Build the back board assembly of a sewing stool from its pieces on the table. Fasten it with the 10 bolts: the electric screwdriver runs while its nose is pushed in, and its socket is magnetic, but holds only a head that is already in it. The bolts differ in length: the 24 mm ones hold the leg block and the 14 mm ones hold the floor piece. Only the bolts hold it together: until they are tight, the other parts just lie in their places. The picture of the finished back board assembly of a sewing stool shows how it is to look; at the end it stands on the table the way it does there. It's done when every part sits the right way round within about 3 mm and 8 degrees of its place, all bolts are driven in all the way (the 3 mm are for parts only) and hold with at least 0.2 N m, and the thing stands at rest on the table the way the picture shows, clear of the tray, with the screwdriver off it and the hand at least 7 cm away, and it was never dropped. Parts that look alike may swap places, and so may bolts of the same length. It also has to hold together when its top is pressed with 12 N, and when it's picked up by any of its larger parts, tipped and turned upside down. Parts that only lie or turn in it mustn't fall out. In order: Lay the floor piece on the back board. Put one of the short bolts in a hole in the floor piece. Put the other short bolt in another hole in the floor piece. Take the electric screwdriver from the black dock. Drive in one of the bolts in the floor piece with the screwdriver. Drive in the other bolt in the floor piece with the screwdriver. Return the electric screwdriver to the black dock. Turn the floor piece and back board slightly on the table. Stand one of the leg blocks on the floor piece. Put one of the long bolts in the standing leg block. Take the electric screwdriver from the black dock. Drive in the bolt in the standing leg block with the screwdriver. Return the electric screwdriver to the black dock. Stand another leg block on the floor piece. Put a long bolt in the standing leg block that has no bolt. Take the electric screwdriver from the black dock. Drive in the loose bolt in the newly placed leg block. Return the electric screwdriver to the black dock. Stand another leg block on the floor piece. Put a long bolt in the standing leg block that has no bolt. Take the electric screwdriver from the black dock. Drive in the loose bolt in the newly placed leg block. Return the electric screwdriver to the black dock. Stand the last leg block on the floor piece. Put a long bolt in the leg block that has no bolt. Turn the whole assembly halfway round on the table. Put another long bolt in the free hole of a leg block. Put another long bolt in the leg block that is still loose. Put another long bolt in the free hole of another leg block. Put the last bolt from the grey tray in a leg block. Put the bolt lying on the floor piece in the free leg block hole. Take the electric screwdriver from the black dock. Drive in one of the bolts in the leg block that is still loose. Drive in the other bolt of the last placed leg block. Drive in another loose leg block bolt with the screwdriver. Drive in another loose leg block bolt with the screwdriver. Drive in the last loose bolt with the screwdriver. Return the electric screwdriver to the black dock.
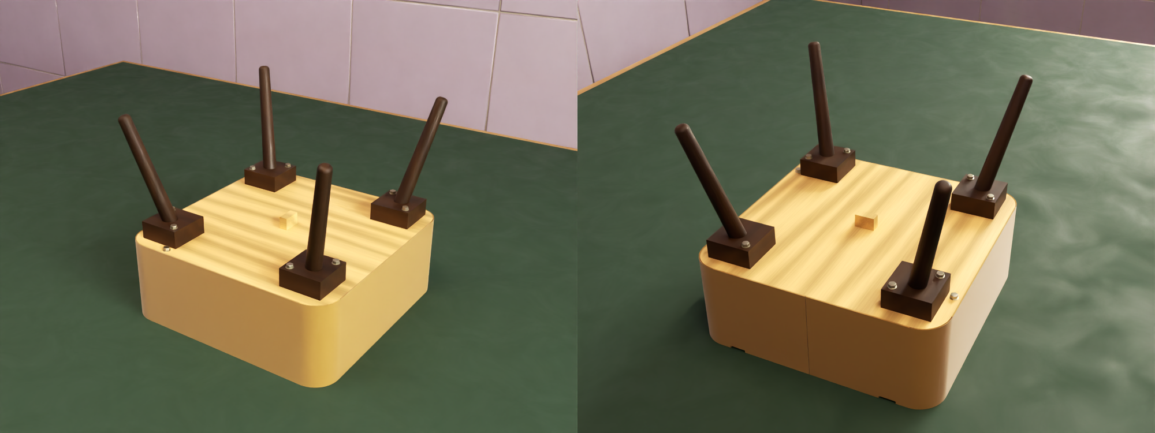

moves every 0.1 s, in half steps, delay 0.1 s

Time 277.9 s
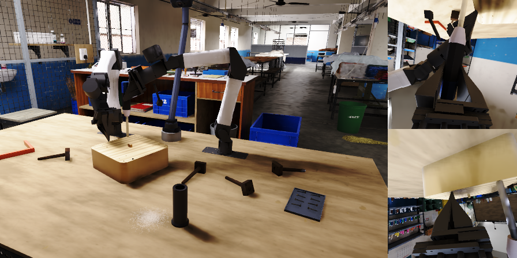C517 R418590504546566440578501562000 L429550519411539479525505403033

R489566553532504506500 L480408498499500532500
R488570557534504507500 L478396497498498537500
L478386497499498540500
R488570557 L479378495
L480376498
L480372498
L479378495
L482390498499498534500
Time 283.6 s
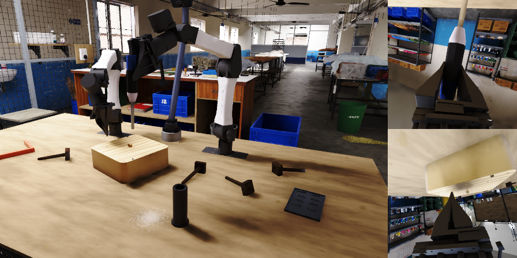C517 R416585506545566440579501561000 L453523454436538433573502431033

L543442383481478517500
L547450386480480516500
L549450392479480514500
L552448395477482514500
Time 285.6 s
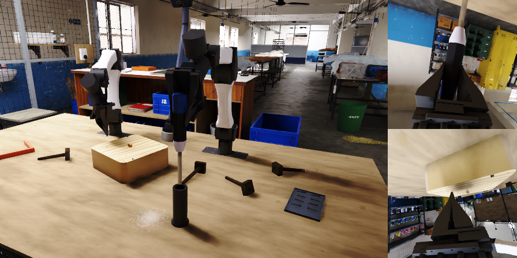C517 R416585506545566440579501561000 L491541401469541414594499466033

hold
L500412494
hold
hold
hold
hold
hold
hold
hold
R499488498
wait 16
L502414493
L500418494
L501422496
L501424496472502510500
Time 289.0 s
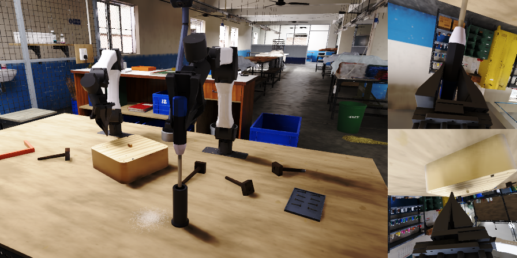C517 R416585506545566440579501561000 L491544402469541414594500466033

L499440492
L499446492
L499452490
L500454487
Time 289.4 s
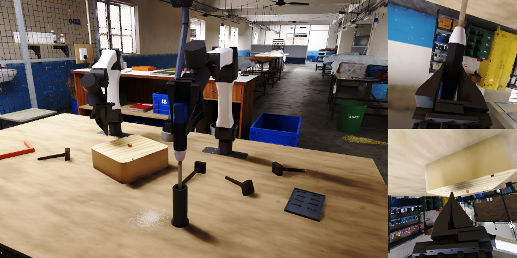C517 R416585506545566440579501561000 L492549402469541414594500466033

L499458485
L498464484
L496468482473500507500
L495466480475500507500
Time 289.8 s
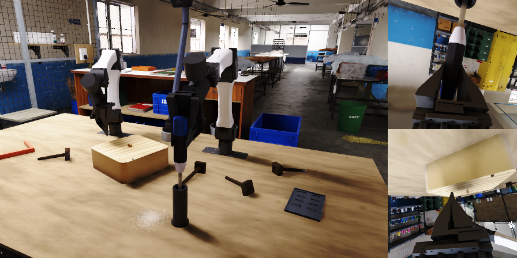C517 R416585506545566440579501561000 L492558402469541414594500466033

L496464478
L496464476
L495468479
L495466480
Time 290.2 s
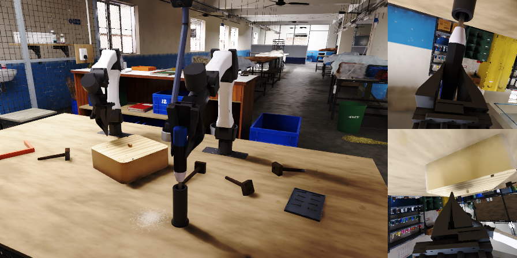C517 R416585506545566440579501561000 L492563402469540414594500466033

L495462479
L496458478
L496456476
L495458479479502505500
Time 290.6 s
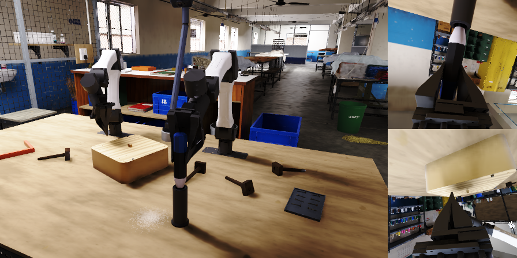C517 R416585506545566440579501561000 L492567402469540414594500466033

L497460480480500505500
L495462480481500507500
L497462480483500506500
L496462482
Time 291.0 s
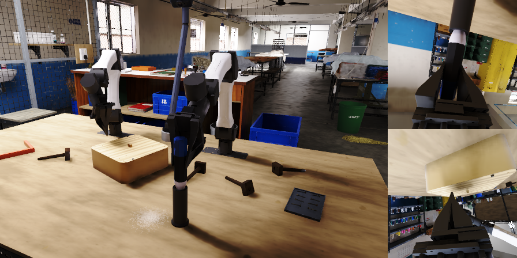C517 R416585506545566440579501561000 L492569402469541414594500466033

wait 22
L498464484485500505500
L501484491492500503500
L504504499499500498500
L504508501
L504508501500500500525
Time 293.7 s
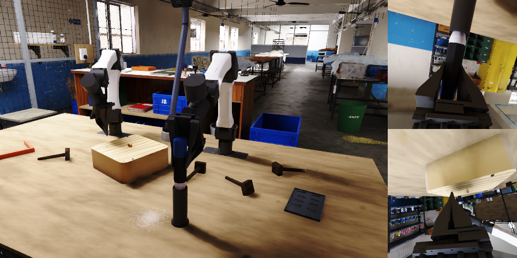C517 R416585506545566440579501561000 L492570402469541415594499465033

hold
hold
hold
hold
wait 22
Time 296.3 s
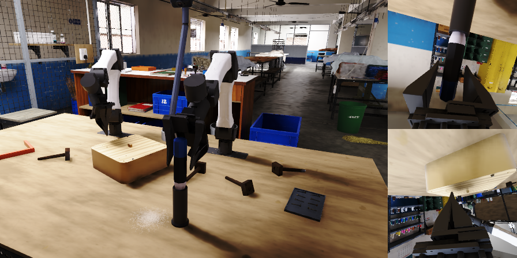C517 R416585506545566440579501561000 L492570402469541414594500465058

hold
hold
hold
hold
hold
hold
hold
hold
hold
hold
hold
hold
hold
hold
hold
hold
hold
hold
hold
hold
hold
hold
hold
hold
hold
hold
hold
hold
hold
hold
hold
hold
hold
hold
hold
hold
hold
hold
hold
hold
hold
hold
hold
hold
hold
hold
hold
hold
L502506499
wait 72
R501492497498498501514 L503504501
R510490492503498501507 L505500509
R519490483508496506513 L507494519
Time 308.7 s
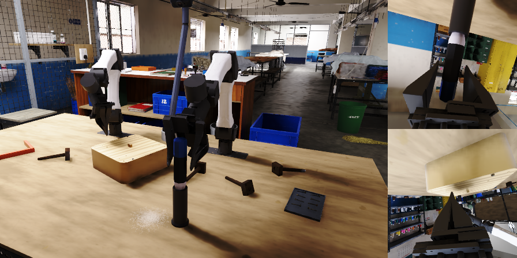C517 R416585506546566440579501562009 L492571403469542415594500465058

R537488468516492509500 L510488528
R553488458522488514511 L513482531
R570490452526486519500 L514478540
R583496452528484524500 L515480548500502500500
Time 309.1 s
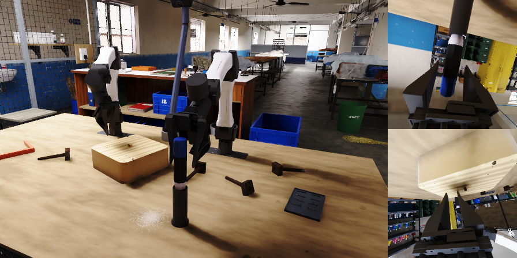C517 R423582500545574449575500566021 L493569407469542415594500465058

R587504459528482524500 L519484555
R581512471525484523500 L519490559
R562516484520488521500 L517496549
R545516490514492516505 L511500538
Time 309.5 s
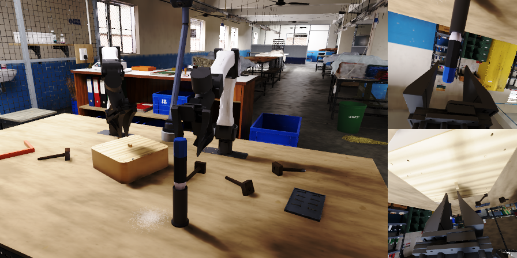C517 R440583492537587467567500575021 L496566416468541415594500465058

R526512495 L506502523
R512508498504498505500 L505502515
hold
hold
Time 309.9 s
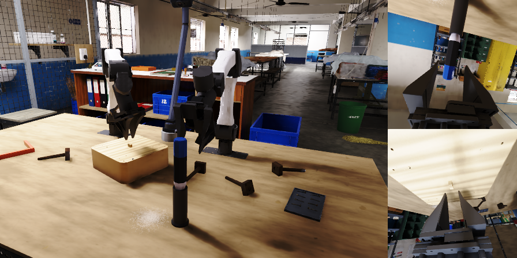C517 R443584492534589471565500576026 L497566418468541415594500465058

hold
R501504497501500502503
hold
R501504497501500502494
hold
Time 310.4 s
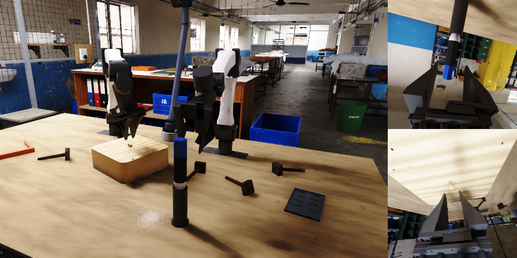C517 R443584492534589471565500576024 L497566418468541415594500465058

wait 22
R501506497
R499512498
R497520497503500501500
R497528497
R497532499
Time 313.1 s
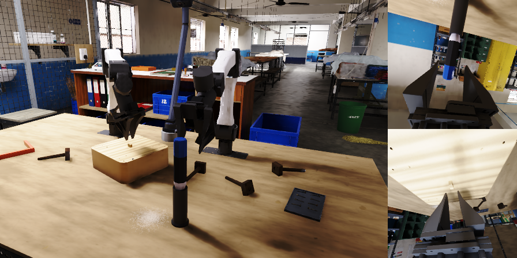C517 R442585491534589471565500576023 L497566418468541415594500465058

R496532499
R496532499502500499500
R496530499
R496528499
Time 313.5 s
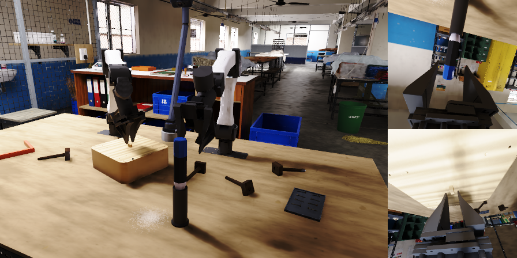C517 R442589491535589471565500576023 L497566418468541415594500465058

R497520499
R499516498
hold
hold
R498514501503498501500
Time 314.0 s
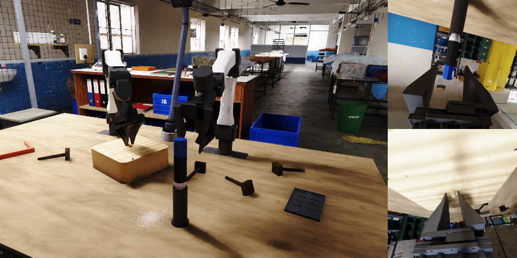C517 R442590491534589470565500576023 L497566418468541415594500465058

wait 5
R498512501502500499476
hold
hold
hold
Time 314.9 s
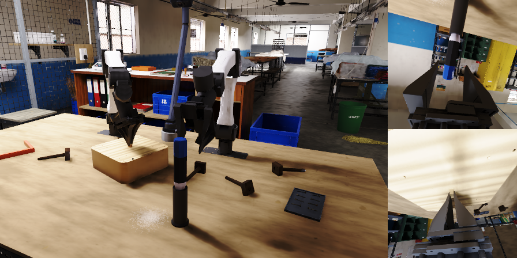C517 R442590491535589471565499576007 L497566418468541415594500465058

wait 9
R497510499
R499502492497498499500
R504492486492498496500
R508482480488498496500
R510474475485498493500
R512466474482500491500
R515458478482504491500
R515458478482510491500
R513458476481514490500
R513458476483520489500
R514458478483526489500
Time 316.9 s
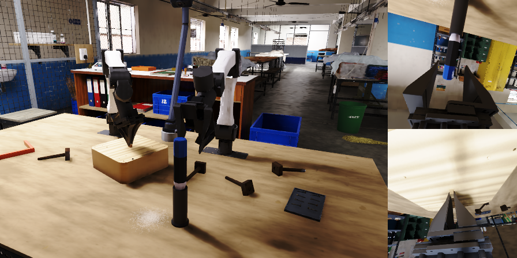C517 R443590491534589468568500574007 L497566418468541415594500465058

R514458478485534488500
R512458481487540488500
R512458481489544487500
R510458481487542488500
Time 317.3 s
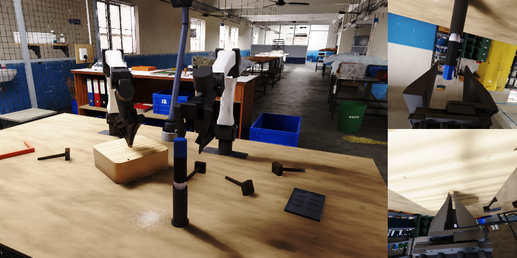C517 R443590490528588462580500560007 L497566418468541415594500465058

R511458483487538488500
R512458485487532488500
R509464488490530489500
R506472494492528490500
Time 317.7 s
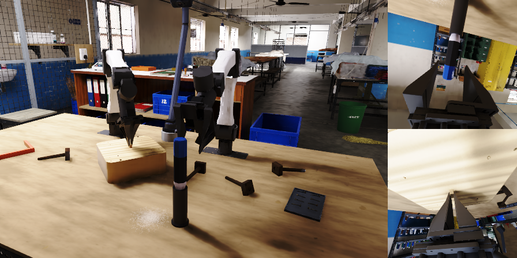C517 R443590490522588459589499545007 L497566418468541415594500465058

R503478497495526491500
R501482502497524492500
R501484502
hold
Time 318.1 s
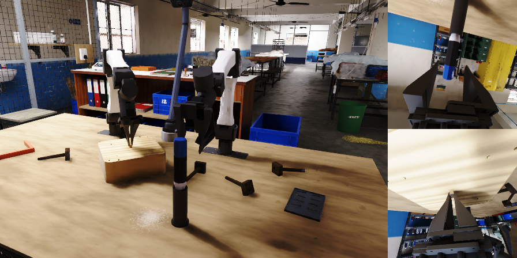C517 R443590490520588458592499540007 L497566418468541415594500465058

hold
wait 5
R499486503498518494514
R498490505501518496513
R499492509
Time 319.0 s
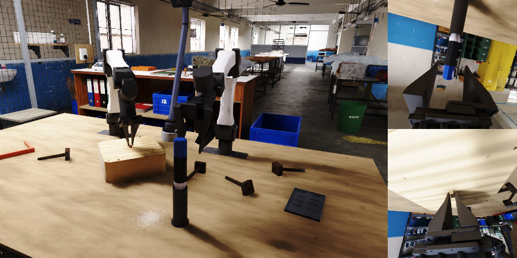C517 R443590490519588458593498538021 L497566418468541415594500465058

R495496510500510500500
R494498508501506502500
hold
hold
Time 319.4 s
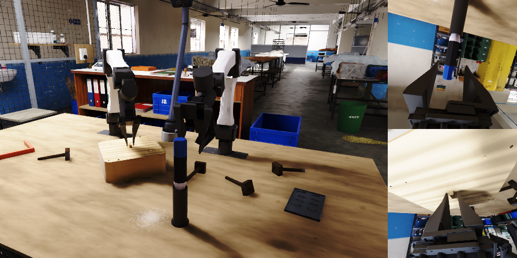C517 R443590491518589458594497533020 L497566418468541415594500465058

hold
hold
hold
hold
hold
hold
hold
hold
hold
hold
hold
hold
hold
hold
hold
hold
hold
hold
hold
hold
hold
hold
hold
hold
hold
hold
hold
hold
hold
hold
hold
hold
hold
hold
hold
R498496505
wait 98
L502500506499500498496
R499490503 L508498506502498499500
R499484498497502499500 L520498502504492501488
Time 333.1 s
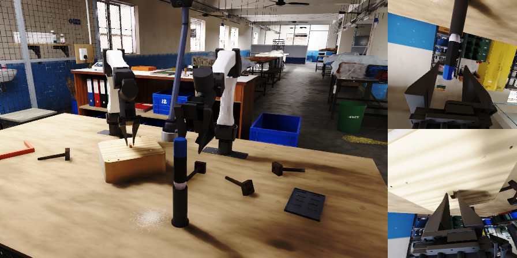C517 R443590491518589458594497533020 L498566418469542415594500465054

R499476498 L531504508511486502500
R503468497 L544508512517480505488
R501464496497502497500 L555512517521476505500
R501464496 L557512518523474505495
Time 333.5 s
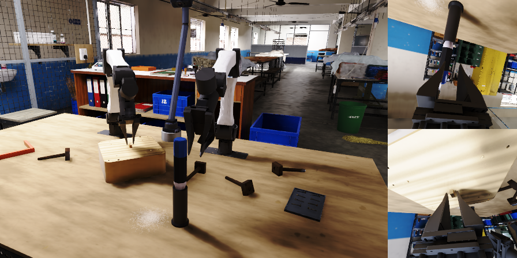C517 R443588491518589458594497533020 L504571421476552418597504475031

R502470499 L557510522525472504500
R500474500 L556510527525472504500
R502476499 L556520533527470503500
L558532537529470503500
